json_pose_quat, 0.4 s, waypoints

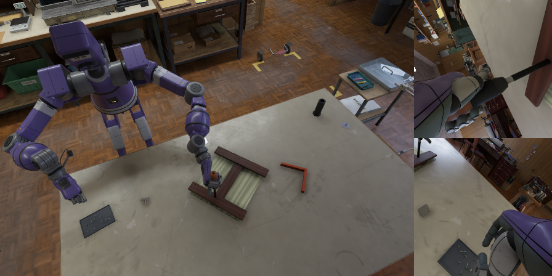R 558 -214 173, -1 -1 -100, 94 34 -1, 5, tips 17 33 107, 18 62 108, 6 44 74, -10 41 66. L 755 369 177, 66 68 -32, -69 72 9, 0, tips 65 -96 78, 22 -31 75, 5 -27 67, -11 -26 63. Base. Camera 1177 169 1119, -58 19 -79, 37 93 -5
{"right": {"position": [0.558, -0.214, 0.173], "rotation": [0.001, -0.574, -0.819, 0.005], "gripper": 0.005, "thumb": [0.017, 0.033, 0.107], "index": [0.018, 0.062, 0.108], "middle": [0.006, 0.044, 0.074], "ring": [-0.010, 0.041, 0.066]}, "left": {"position": [0.755, 0.369, 0.177], "rotation": [0.524, -0.279, 0.764, 0.251], "gripper": 0.000, "thumb": [0.065, -0.096, 0.078], "index": [0.022, -0.031, 0.075], "middle": [0.005, -0.027, 0.067], "ring": [-0.011, -0.026, 0.063]}, "base": [0.000, 0.000, 0.000]}

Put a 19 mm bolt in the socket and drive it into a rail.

{"right": {"thumb": [0.018, 0.033, 0.107], "middle": [0.006, 0.043, 0.073]}, "left": {"position": [0.755, 0.369, 0.181], "rotation": [0.522, -0.280, 0.766, 0.250], "thumb": [0.065, -0.096, 0.079], "index": [0.022, -0.031, 0.071], "middle": [0.005, -0.029, 0.061], "ring": [-0.011, -0.029, 0.058]}}
